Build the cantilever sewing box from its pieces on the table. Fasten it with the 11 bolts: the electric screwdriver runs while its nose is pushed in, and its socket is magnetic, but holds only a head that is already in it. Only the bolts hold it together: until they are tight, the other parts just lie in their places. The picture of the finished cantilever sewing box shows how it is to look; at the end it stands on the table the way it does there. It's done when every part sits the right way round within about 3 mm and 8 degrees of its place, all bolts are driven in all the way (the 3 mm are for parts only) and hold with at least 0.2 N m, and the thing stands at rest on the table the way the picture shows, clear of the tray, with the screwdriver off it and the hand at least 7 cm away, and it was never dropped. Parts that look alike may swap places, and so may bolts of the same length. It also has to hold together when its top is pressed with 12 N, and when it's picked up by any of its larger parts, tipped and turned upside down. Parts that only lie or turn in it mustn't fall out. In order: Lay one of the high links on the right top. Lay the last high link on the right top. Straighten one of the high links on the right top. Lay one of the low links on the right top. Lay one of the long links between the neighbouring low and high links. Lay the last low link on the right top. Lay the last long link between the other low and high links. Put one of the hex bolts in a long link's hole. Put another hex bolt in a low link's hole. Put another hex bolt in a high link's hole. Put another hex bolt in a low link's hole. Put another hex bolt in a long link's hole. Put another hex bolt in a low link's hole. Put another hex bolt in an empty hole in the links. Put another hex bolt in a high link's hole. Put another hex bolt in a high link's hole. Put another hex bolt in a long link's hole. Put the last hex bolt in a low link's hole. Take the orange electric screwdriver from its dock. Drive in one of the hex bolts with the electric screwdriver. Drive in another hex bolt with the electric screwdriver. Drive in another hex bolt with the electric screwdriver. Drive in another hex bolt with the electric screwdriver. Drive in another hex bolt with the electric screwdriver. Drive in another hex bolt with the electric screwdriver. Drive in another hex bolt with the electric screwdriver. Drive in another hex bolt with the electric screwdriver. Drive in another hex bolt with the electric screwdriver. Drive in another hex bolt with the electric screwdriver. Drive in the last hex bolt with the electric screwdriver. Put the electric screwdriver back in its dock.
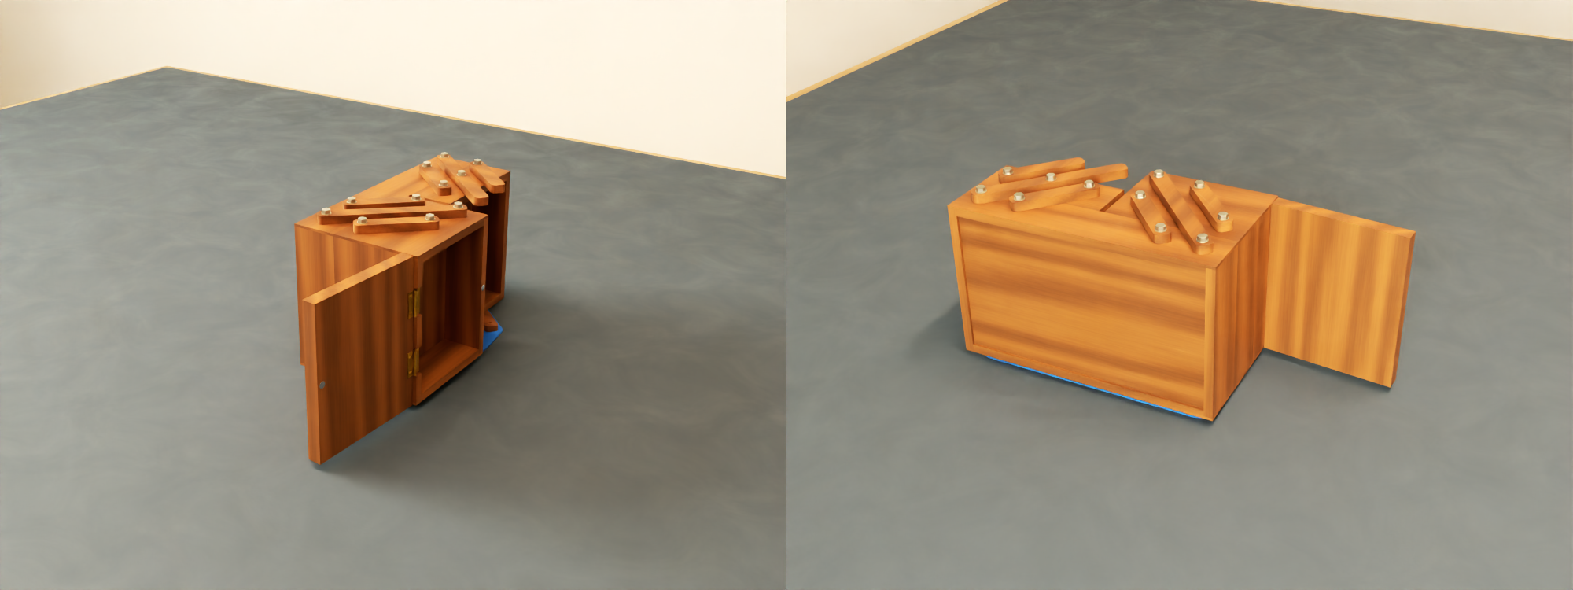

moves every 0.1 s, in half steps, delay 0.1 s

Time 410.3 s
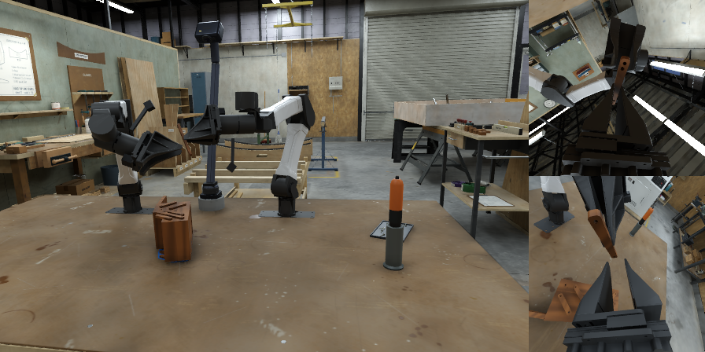C512 R449536501592540500527439426026 L444533502404501471524447419009

R519488510
R513486507
R507486507494502499500
hold
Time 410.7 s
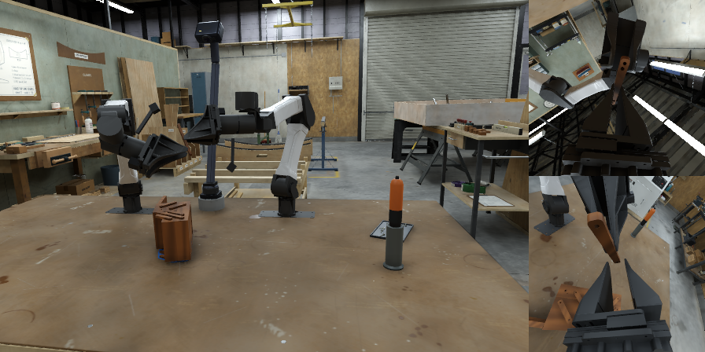C512 R451537502592540500526439425026 L444533502404501471524447419009

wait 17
R501486506496502500500
R500490504498500500500
R500494502498500500475
hold
hold
